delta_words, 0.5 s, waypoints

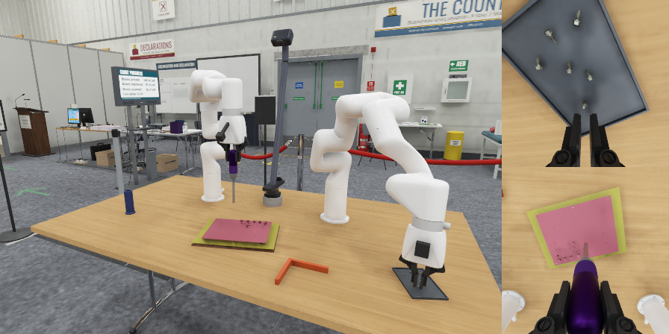R -70 217 1127, -1 100 0, -91 -1 41, 31. L 467 503 750, -6 99 -8, 82 0 -58, 9. Camera 547, 0 23 97, 100 1 0

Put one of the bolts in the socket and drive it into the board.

R right 14 down 13 near 8 ccw 3 tipright 1 close 31 L right 0 open 1
